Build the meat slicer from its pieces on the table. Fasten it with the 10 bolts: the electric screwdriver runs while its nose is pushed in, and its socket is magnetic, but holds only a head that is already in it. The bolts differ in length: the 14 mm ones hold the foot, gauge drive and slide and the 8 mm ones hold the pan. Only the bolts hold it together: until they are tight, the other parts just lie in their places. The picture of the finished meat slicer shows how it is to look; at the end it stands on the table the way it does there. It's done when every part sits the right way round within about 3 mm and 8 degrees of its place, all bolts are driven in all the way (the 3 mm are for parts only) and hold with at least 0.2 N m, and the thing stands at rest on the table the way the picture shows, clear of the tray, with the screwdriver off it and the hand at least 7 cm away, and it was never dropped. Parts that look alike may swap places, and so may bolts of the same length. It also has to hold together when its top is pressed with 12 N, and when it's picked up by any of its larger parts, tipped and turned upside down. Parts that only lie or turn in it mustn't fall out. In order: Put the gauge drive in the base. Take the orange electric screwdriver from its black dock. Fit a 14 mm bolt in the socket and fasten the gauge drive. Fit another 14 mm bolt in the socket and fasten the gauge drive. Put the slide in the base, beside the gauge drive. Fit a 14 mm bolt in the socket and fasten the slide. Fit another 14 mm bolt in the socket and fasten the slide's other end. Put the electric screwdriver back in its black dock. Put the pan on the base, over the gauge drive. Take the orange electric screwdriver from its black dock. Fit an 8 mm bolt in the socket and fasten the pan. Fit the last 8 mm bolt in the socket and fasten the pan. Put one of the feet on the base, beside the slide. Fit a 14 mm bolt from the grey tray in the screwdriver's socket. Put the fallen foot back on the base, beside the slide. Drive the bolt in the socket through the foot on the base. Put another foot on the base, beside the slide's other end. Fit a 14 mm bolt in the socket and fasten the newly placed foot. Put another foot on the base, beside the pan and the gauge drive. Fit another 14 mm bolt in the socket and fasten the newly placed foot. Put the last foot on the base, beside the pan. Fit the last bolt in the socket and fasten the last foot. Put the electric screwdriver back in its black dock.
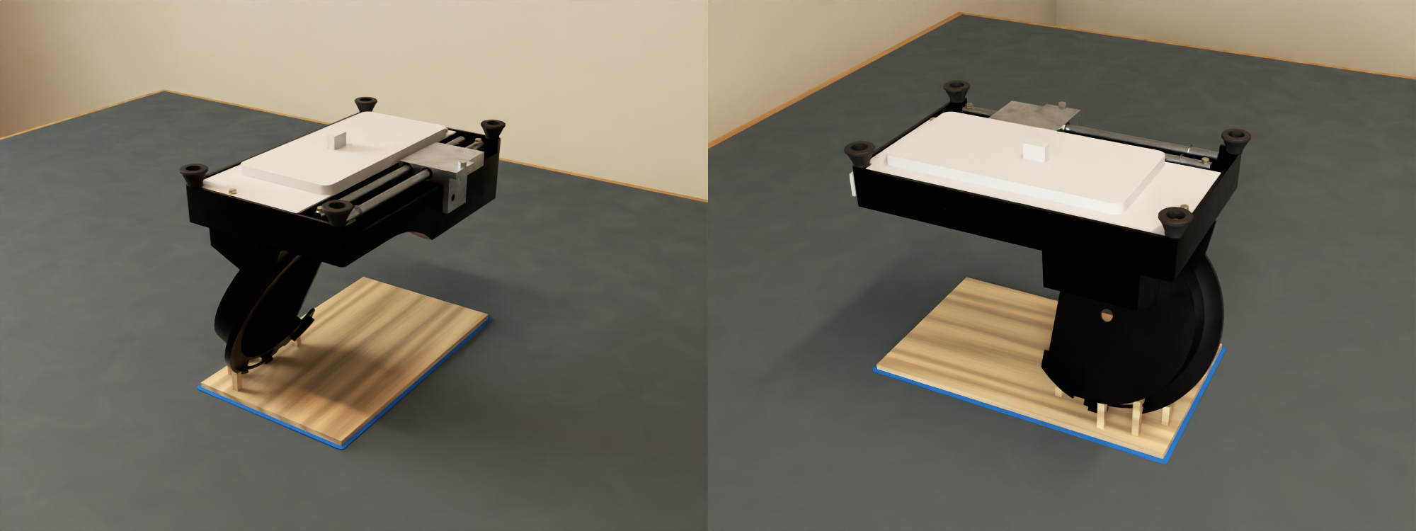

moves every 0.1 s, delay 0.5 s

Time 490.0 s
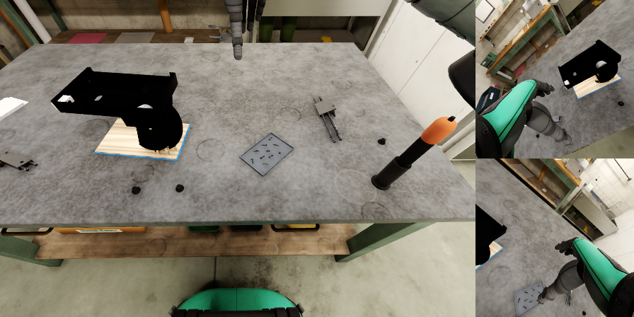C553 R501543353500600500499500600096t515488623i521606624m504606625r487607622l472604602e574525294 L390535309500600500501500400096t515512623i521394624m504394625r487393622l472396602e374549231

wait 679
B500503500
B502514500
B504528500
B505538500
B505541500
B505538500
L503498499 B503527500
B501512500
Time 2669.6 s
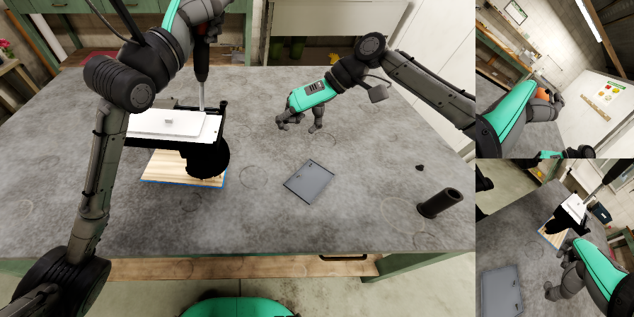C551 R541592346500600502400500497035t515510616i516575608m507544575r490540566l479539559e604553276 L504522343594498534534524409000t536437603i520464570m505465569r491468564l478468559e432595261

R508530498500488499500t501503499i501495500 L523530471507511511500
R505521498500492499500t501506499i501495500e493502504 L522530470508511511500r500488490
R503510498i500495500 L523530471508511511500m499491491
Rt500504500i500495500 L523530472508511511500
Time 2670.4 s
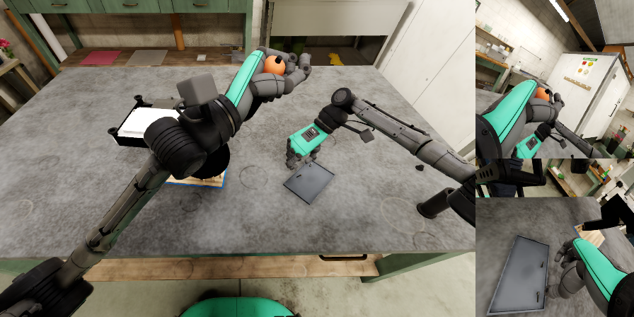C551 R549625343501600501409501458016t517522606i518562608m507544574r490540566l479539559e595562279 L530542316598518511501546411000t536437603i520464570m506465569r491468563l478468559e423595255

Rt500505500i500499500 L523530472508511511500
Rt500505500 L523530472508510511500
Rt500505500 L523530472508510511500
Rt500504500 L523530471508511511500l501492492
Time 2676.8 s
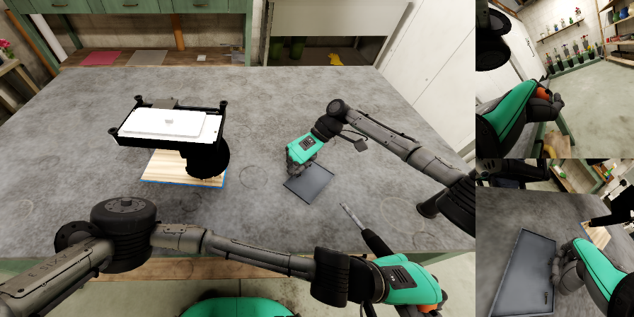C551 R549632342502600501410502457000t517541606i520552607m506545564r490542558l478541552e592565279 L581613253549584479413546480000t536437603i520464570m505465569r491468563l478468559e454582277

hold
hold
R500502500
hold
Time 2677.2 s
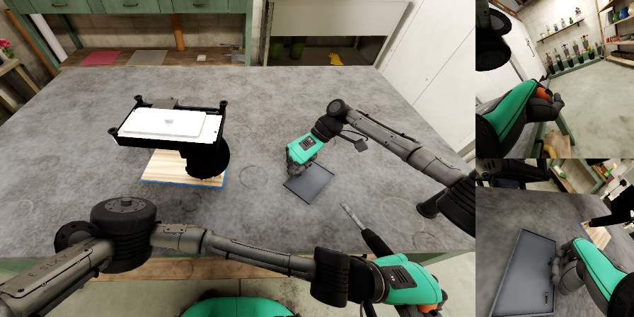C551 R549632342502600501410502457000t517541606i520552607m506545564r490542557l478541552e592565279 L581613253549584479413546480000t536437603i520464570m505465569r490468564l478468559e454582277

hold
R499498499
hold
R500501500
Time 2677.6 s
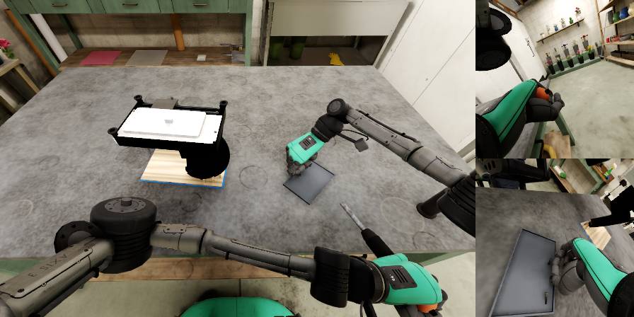C551 R549632342502600500410502457000t517541606i520552607m506545564r490542557l478541552e592565279 L581613253549584479413546480000t536437603i520464570m505465569r491468563l478468559e454582277

hold
Lr501488490
R500498500
hold
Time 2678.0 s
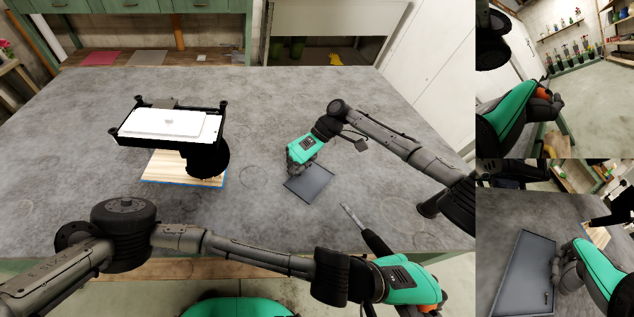C551 R549632342502600501410502457000t517541606i520552607m506545564r490542557l478541552e592565279 L581613253549584479413546480000t536437603i520464570m505465569r491468563l478468559e454582277

R500501500
Ll501492491
hold
R499498500 Li502491486
Lr500488491
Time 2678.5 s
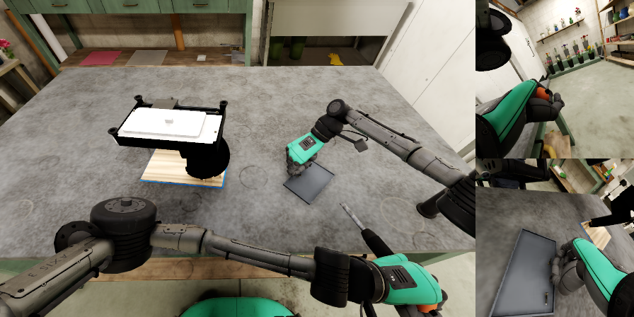C551 R549632342502600500410502457000t517541606i520552607m506545564r490542557l478541552e592565279 L581613253549584479413546480000t536437603i520464570m505465569r491468563l478468559e454582277

R500501500
Rt501504498
hold
R500497500 Ll500493491
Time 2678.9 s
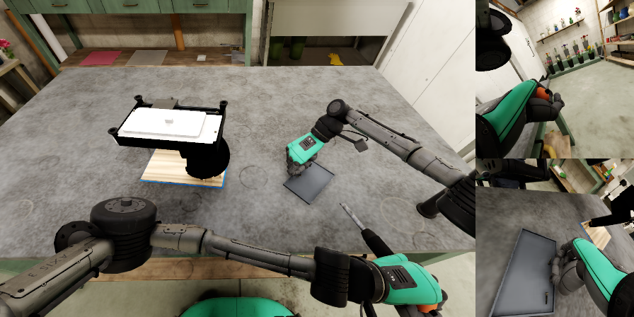C551 R549632342502600500410502457000t517541606i520552607m506545564r490542557l478541552e592565279 L581613253549584479413546480000t536437603i520464570m505465569r491468563l478468559e454582277

hold
R500500500 Lm500490492
R500500499
R500497499
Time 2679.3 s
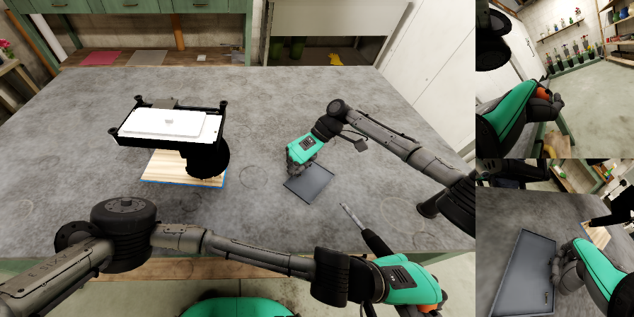C551 R549632342502600501410502457000t517541606i520552607m506545564r490542557l478541552e592565279 L581613253549584479413546480000t536437603i520464570m505465569r491468564l478468559e454582277

R501496498 Lr500488490
R501498497500504500500
R502499497500511500500
R503498497500515500500
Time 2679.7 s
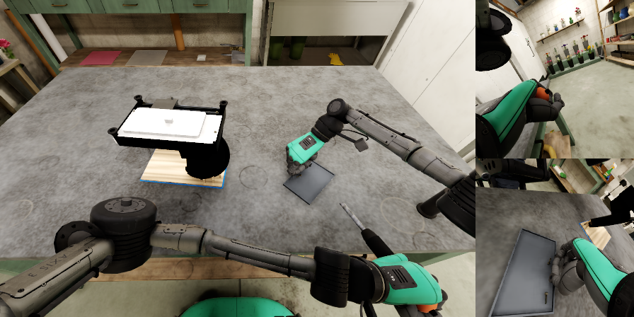C551 R549632342502600500410502457000t517541606i520552607m506545564r490542557l478541552e592565279 L581613253549584479413546480000t536437603i520464570m506465569r491468564l478468559e454582277

R503498497500517500500 Lm500491491
R503497497500518500500
R502498496500517500500
R502498496501517500500
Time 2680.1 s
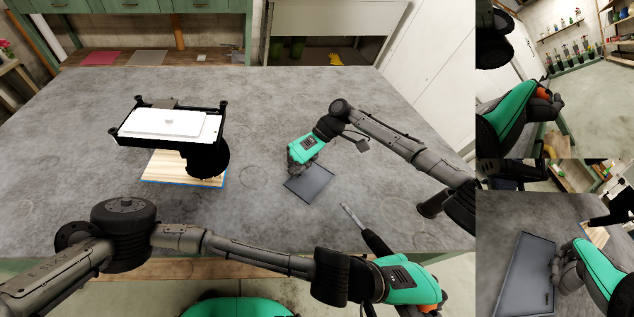C551 R550631341502600500408502461000t517541606i520552607m506545564r490542557l478541552e594565278 L581613253549584479413546480000t536437603i520464570m506465569r491468564l478468559e454582277

R502498496501517500500
R502498496500517501500
R501498497500517501500
R501498496500518500500
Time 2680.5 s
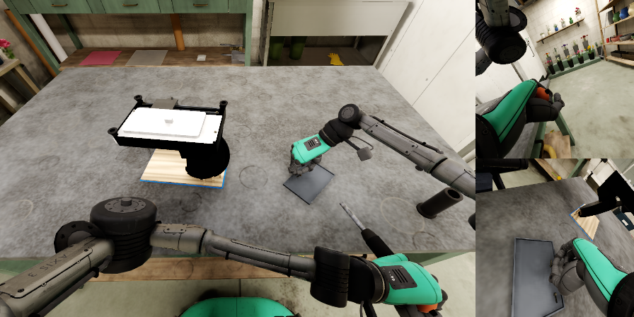C551 R551630340502600500401502486000t517541606i520552607m506545564r490542557l478541552e601566272 L581613253549584479413546480000t536437603i520464570m506465569r491468563l478468559e454582277

R501498496500518500500
R501498496500517500500 Li501491485
R500498496500517500500 Lr499488490
R500498496500517500500
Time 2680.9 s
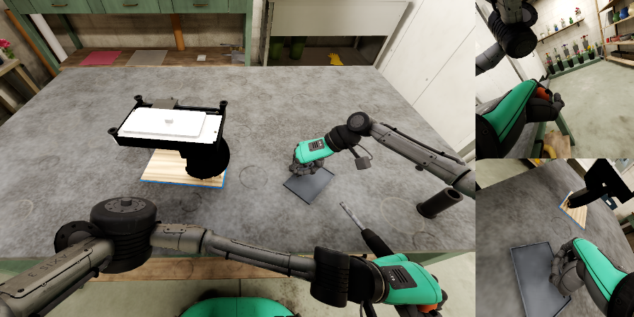C551 R552629338502600500401502515000t517541606i520552607m506545564r490542557l478541552e608565264 L581613253549584479413546480000t536437603i520464570m506465569r491468563l478468559e454582277

R500498496500517500500
R500498495500517500500 Lm499490491
R499498496500517500500
R499498496500517500500
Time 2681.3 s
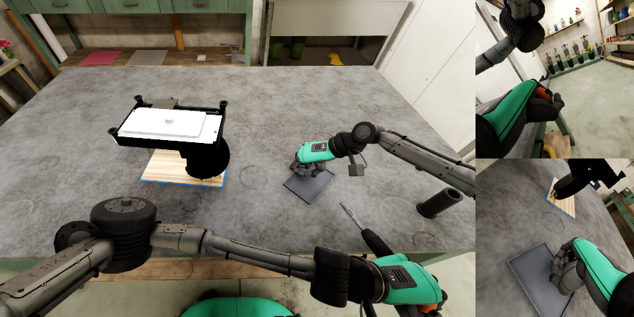C551 R552629337502600499407502538000t517541606i520552607m506545564r490542557l478541552e612564259 L581613253549584479413546480000t536437603i520464570m506465569r491468563l478468559e454582277

R499498495500517500500
R499498496501518500500 Lr500488491
R498498496500518500500
R498498496500517500500
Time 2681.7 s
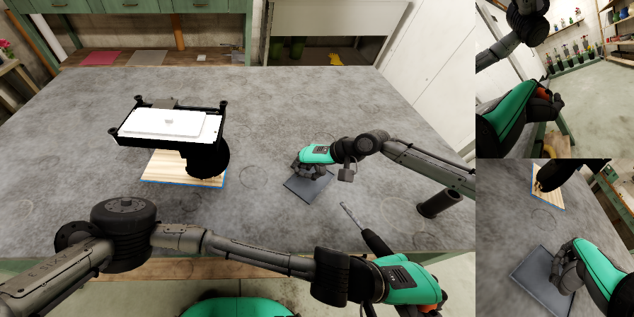C551 R552628335502600498420502560000t517541606i520552607m506545564r490542557l478541552e615562255 L581613253549584479413546480000t536437603i520464569m505465569r490468563l478468559e454582277

R498497497500517500500
R498498497500514500500 Lm500490491
R499498498500508500500
hold
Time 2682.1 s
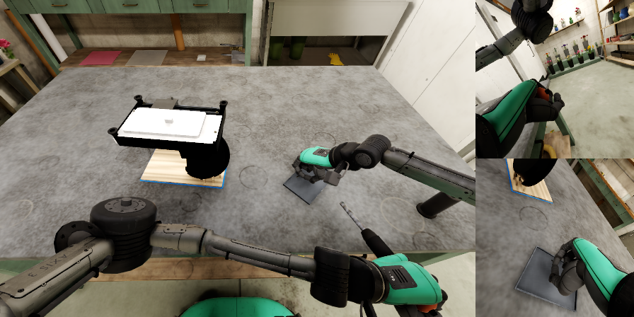C551 R552628334501600498438502579000t517541606i520552607m506545564r490542557l478541552e617560251 L581613253549584479413546480000t536437603i520464569m505465569r490468563l478468559e454582277

Lr501488490
Li502490486
R499499500
hold
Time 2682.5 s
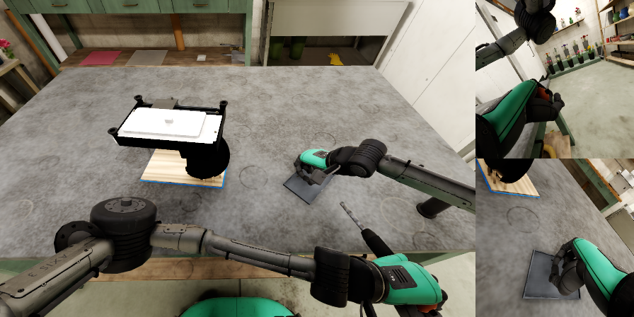C551 R551627332501600498457502590000t517541606i520552607m506545564r490542557l478541552e618561250 L581613253549584479413546480000t536437603i520464569m505465569r490468563l478468559e454582277

Re480549478
Lm500490491
Ll500492492
hold
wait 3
